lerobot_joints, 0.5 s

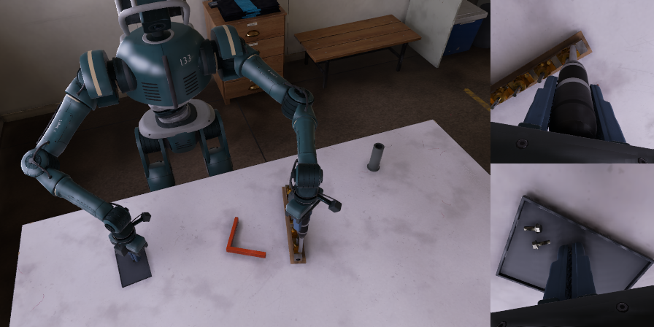R joints 53 46 -79 90 -116 75 89, 450 -248 15, 0 0 -100, 69 72 0, 3. L joints 78 28 -73 51 -105 93 -129, 609 265 188, -3 -1 -100, 51 -86 0, 33. Torso joints 431. Base. Camera 1198 -37 1123, -67 17 -72, 29 96 -5
{"right_j1.pos": 53.1, "right_j2.pos": 46.2, "right_j3.pos": -78.9, "right_j4.pos": 90.4, "right_j5.pos": -115.6, "right_j6.pos": 74.6, "right_j7.pos": 89.3, "right_grip.pos": 2, "left_j1.pos": 77.7, "left_j2.pos": 27.7, "left_j3.pos": -72.7, "left_j4.pos": 50.5, "left_j5.pos": -104.5, "left_j6.pos": 93.0, "left_j7.pos": -128.7, "left_grip.pos": 30, "t1.pos": 430.6, "forward.pos": 0.0, "left.pos": 0.0, "turn_left.pos": 0.0}

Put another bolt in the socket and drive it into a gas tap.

{"right_j1.pos": 55.3, "right_j2.pos": 47.5, "right_j3.pos": -77.8, "right_j4.pos": 94.3, "right_j5.pos": -113.1, "right_j6.pos": 77.0, "right_j7.pos": 84.9, "right_grip.pos": 0, "left_j1.pos": 80.4, "left_j2.pos": 29.0, "left_j3.pos": -72.1, "left_j4.pos": 53.3, "left_j5.pos": -103.4, "left_j6.pos": 96.5, "left_j7.pos": -127.2, "left_grip.pos": 0, "t1.pos": 430.5, "forward.pos": 0.1, "left.pos": -0.1, "turn_left.pos": 0.0}
